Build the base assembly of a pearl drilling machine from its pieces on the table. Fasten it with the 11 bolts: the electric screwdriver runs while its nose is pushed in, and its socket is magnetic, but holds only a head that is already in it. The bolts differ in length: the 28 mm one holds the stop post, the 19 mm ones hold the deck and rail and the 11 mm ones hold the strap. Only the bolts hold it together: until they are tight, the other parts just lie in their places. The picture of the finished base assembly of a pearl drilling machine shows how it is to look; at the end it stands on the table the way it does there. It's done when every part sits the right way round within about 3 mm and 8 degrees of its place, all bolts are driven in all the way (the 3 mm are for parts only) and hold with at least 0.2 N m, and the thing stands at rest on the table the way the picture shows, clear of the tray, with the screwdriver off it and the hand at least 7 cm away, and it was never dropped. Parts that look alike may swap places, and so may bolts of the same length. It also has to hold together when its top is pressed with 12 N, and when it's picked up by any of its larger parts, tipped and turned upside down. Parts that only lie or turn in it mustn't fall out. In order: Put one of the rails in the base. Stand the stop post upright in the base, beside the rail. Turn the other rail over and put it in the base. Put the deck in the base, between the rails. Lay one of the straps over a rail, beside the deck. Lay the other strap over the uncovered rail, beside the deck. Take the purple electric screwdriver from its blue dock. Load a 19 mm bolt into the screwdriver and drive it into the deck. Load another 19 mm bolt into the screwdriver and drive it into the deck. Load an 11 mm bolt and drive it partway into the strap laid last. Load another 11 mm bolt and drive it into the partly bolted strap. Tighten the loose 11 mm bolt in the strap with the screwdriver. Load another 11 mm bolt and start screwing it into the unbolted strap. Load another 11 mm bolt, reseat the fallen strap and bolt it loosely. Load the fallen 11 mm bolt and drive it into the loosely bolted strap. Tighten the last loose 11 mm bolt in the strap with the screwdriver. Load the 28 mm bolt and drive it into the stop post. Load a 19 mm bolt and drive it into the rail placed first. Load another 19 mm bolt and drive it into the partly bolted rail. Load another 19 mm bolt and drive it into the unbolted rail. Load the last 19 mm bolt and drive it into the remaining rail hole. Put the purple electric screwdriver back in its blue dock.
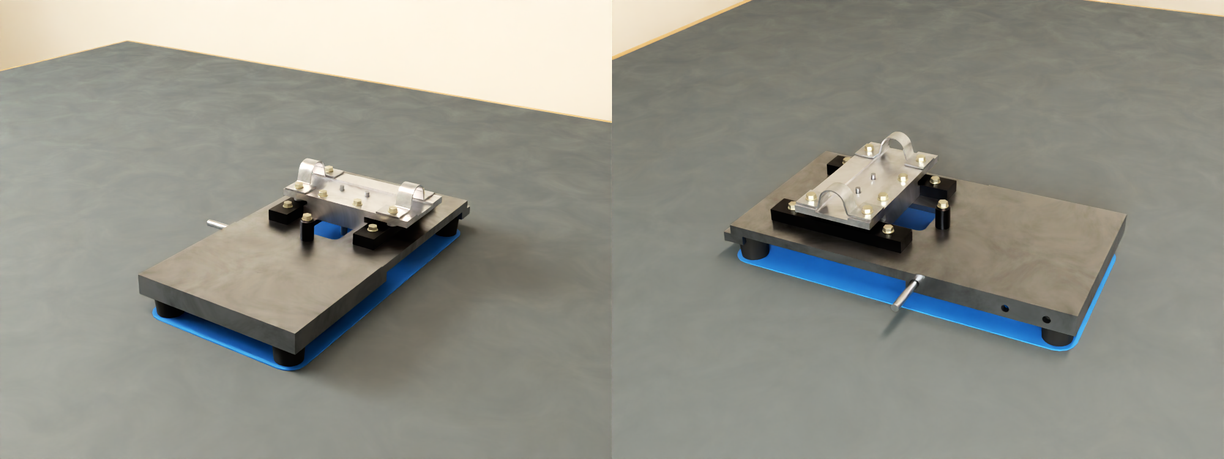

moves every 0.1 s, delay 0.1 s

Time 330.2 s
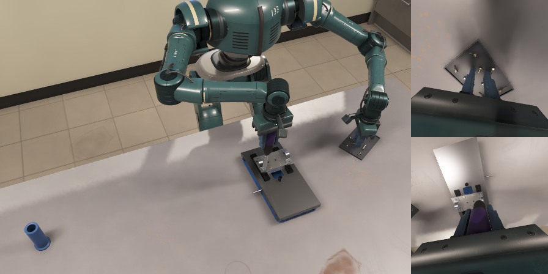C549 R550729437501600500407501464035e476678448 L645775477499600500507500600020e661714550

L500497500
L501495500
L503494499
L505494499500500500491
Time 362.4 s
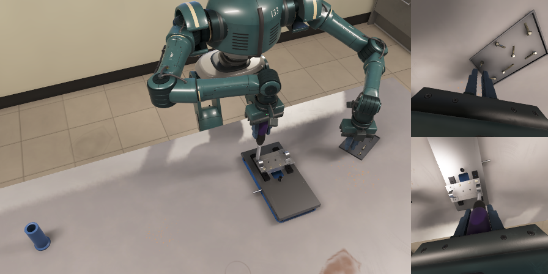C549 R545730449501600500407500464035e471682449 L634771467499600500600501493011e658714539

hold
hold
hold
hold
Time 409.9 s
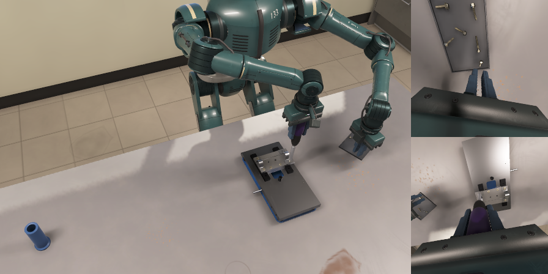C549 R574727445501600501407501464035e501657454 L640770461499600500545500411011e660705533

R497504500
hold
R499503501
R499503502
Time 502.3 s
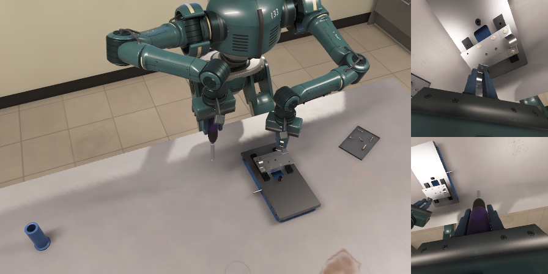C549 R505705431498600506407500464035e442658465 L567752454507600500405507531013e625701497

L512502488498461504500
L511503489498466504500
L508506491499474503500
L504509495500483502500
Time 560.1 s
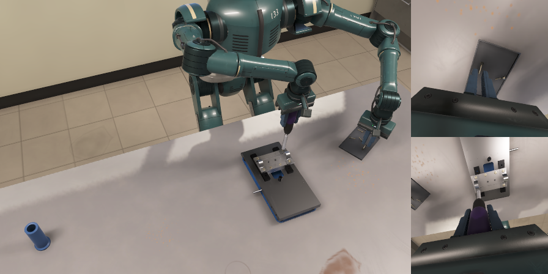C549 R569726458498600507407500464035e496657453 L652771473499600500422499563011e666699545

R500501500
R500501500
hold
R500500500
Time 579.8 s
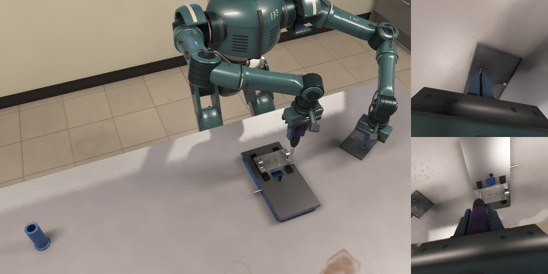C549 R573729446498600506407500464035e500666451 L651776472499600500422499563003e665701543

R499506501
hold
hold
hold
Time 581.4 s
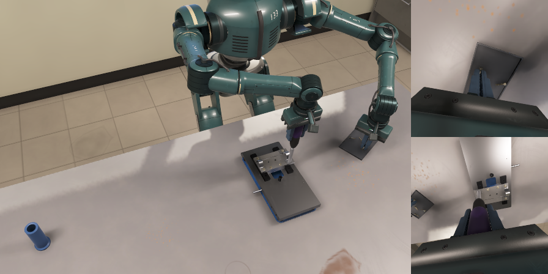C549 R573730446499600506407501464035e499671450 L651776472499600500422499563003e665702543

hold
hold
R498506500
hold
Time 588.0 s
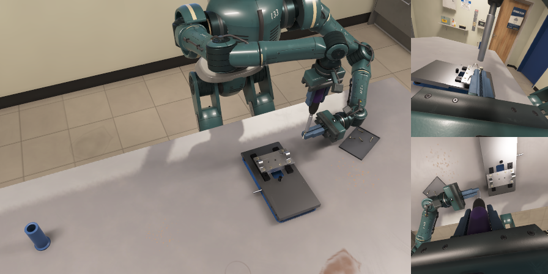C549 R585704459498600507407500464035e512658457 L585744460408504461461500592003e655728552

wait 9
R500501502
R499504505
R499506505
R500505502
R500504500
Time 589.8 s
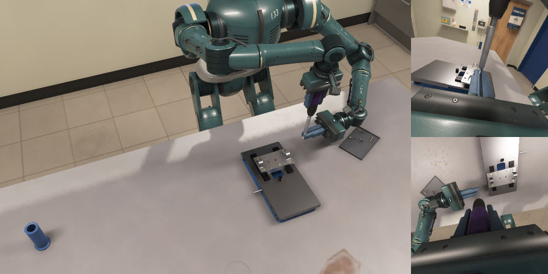C549 R585708461498600507407500464035e512660456 L585745460408505461461500592003e655728552

R500504500
R500504501
R500505501
hold
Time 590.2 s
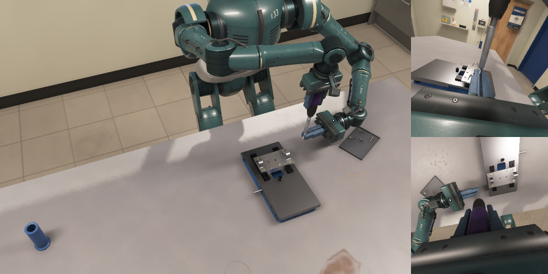C549 R585709461498600507407500464035e512660456 L585745460408505461461499592003e655728552

R500505500 L500497500
hold
R500504500
R500504500
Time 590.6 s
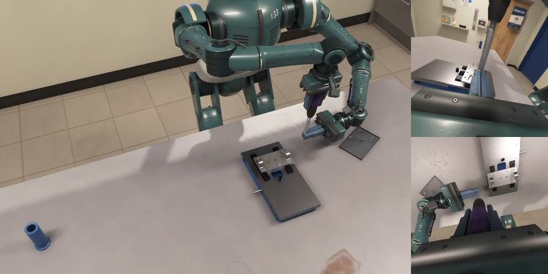C549 R585710461498600507407500464035e512660456 L585745460408505461461500592001e655728552

R500505500
R500501500
R500498500
R500497500
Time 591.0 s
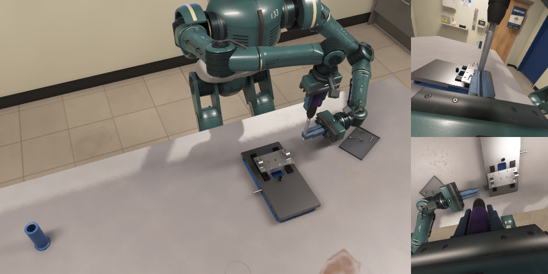C549 R585710461498600507407500464035e512661456 L585745460408505462461500592003e655728552

hold
hold
hold
hold
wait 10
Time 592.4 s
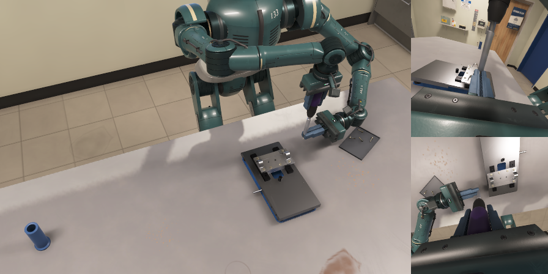C549 R585710461498600507407500464035e512660456 L585744460408504461461500592003e655728552

hold
hold
hold
hold
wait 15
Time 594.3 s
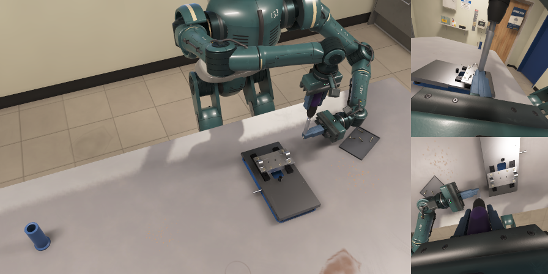C549 R585710461498600507407500464035e512660456 L585744460408504461461500592000e655728552

hold
hold
hold
L500500500500500500514
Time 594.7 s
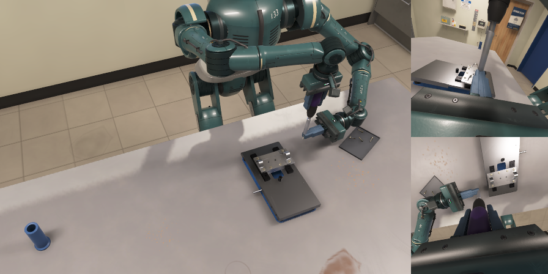C549 R585710461498600507407500464035e512660456 L585744460408505461461500592000e655728552

L500500500500500500513
hold
hold
L501500501
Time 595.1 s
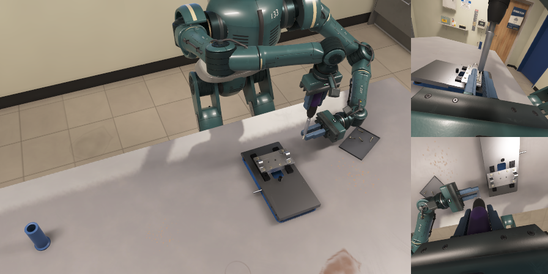C549 R585710461498600507407500464035e512660456 L585744460408505461461500592013e655728552

R497497499 L506500504
R492496496 L513501507500500498500
R485495490 L522503509500500491500
R479495483 L529506511501501482500
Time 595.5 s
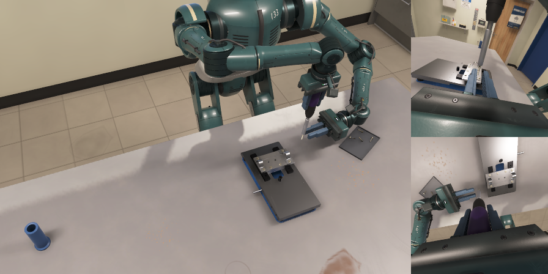C549 R583709459498600507407500464035e510660456 L589745462408507461461501592013e656727554

R474496473e476498494 L538511515501503471500
R472499463 L546516519502506463503
R473503457 L552519521503508458500
R477508455 L554519521504510456496
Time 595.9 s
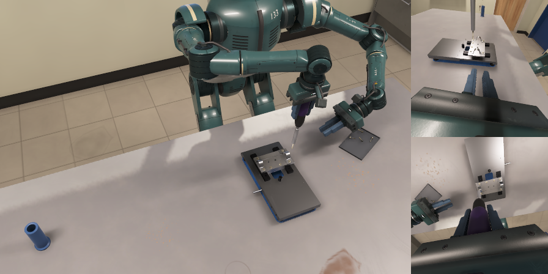C549 R572708446498600507407501464035e500660453 L606750469419548467471515594016e664713559

R482513460 L555519521506512456500e508472498
R487517469 L554520520508513457500
R492517480 L552521518509513460500
R496515489 L547521517509513465500
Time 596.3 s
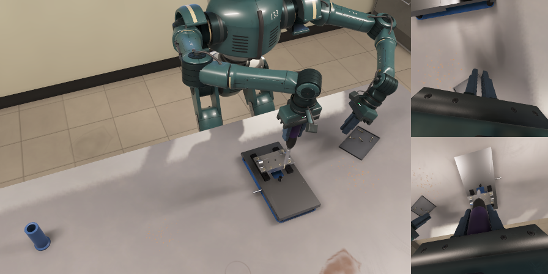C549 R565715430498600507407501464035e495665451 L630759478461591484500517599011e668701559

R498514496 L537521514509511472500
R499511500 L526521510508509479500
R500506501 L515519506505506488500
R500501500 L506515503502503494500
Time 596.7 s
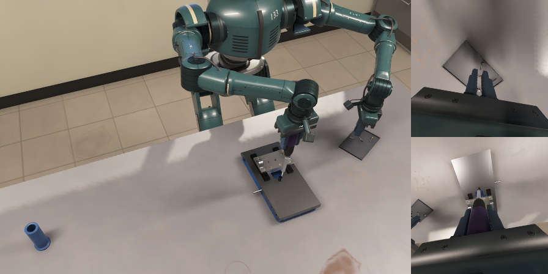C549 R564720429498600507407500464035e494668450 L645768483496600499518502598011e668700555

L501508502501501498500
hold
hold
hold
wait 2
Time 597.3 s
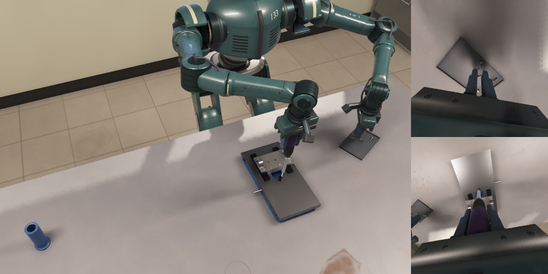C549 R564721429498600507407500464035e494669450 L646771483499600500520500598011e667702554

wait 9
R499500501
R499502503
R498505504
R499505502
R499503500
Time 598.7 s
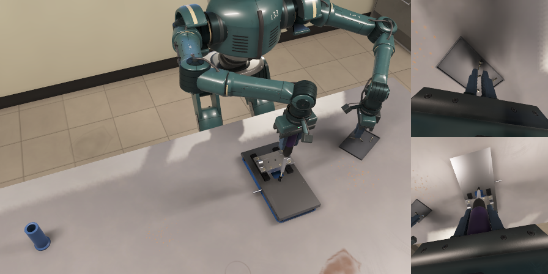C549 R563722430498600507407500464035e493669449 L646771483499600500520500598011e667702554

R500502500
hold
R501501500
R501501500
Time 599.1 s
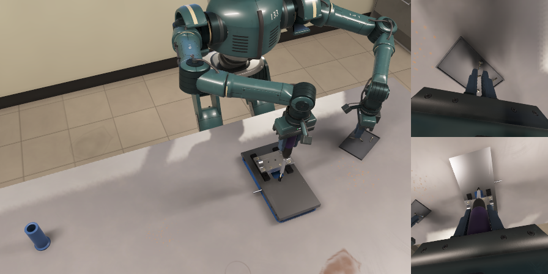C549 R563723430498600507407500464035e493670449 L646771483499600500520500598011e667702554

R500501500
R499501500
R500502500
hold
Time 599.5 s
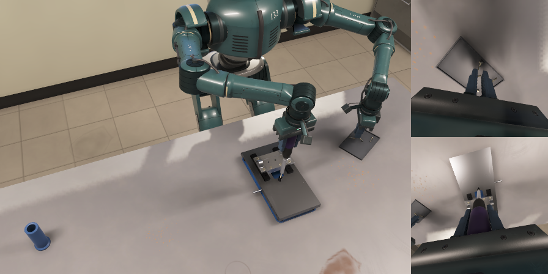C549 R563724430498600507407501464035e493670449 L646771483499600500520500598011e667702554

hold
hold
R500502500
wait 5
R500501500
R500499500
R500498501
hold
L500500500
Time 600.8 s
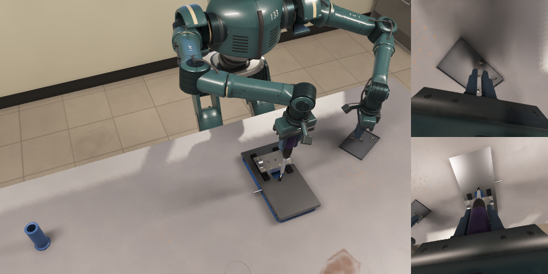C549 R563724430498600507407500464035e493670449 L646771483499600500520500598011e667702554

R500498500
hold
R500499500
R500500500
R500501500
R500501500
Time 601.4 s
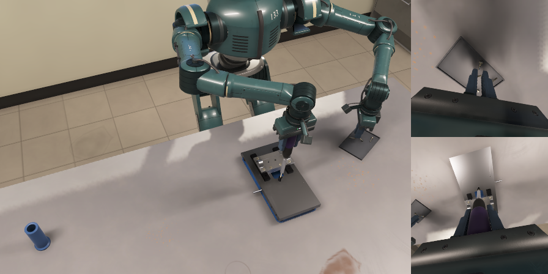C549 R563724430498600507407500464035e493670449 L646771483499600500520500598011e667702554

R500501500
R500501500
R500501500
hold
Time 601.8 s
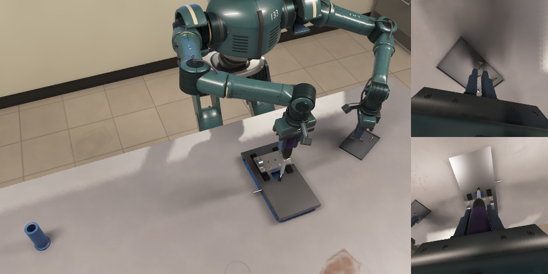C549 R563724430498600507407500464035e493670449 L646771483499600500520500598011e667702554

hold
hold
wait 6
R500500500
R500501500
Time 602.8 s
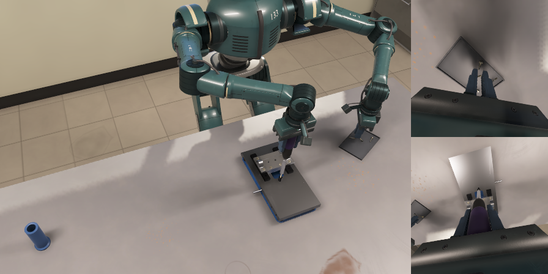C549 R563725430498600507407500464035e493670449 L646771483499600500520500598011e667702554

R500501500
hold
hold
hold
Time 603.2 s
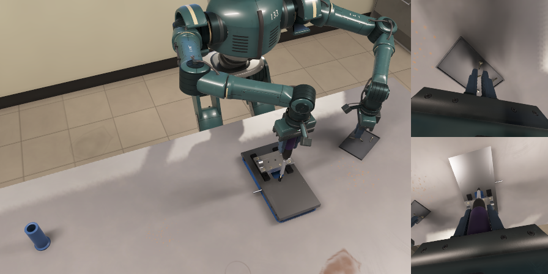C549 R563725430498600507407500464035e493671449 L646771483499600500520500598011e667702554

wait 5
R500503500
R500508501
R499511501
R499511500
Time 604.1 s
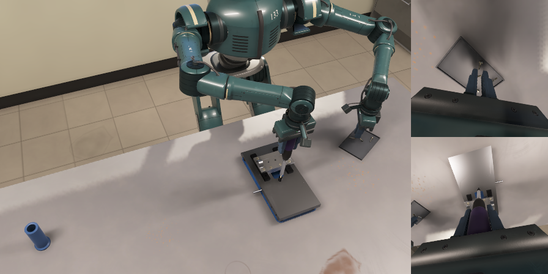C549 R563727430498600507407500464035e493672449 L646771483499600500520500598011e667702554

R499511500
R499512501
hold
R499507500
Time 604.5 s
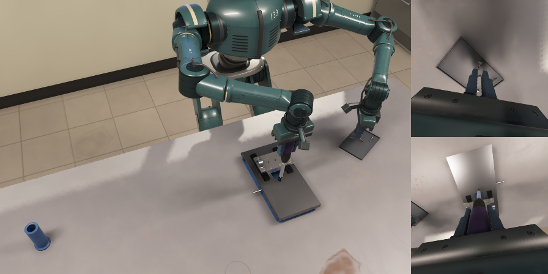C549 R563730430498600506407501464035e493673449 L646771483499600500520500598011e667702554

hold
hold
hold
hold
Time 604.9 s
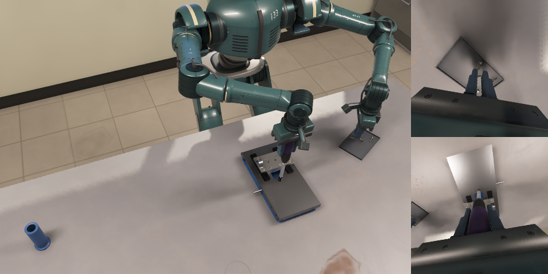C549 R563730430499600506407501464035e493673449 L646771483499600500520500598011e667702554

hold
Re500509499
hold
hold
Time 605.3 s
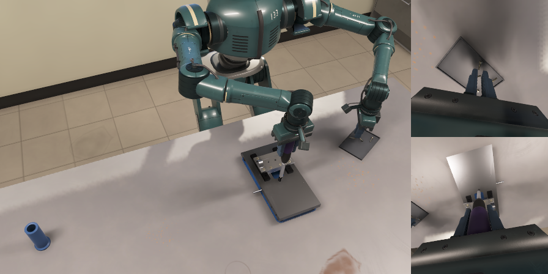C549 R563730430498600506407501464035e493674449 L646771483499600500520500598011e667702554

hold
hold
hold
R499506500
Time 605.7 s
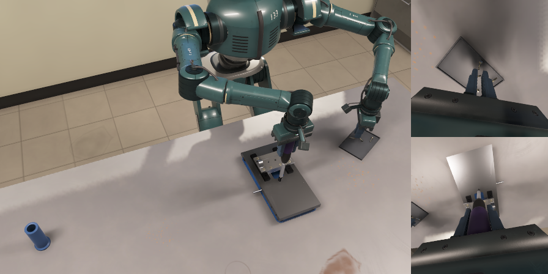C549 R563730430498600506407501464035e492675448 L646771483499600500520500598011e667702554

hold
R499507500
hold
hold
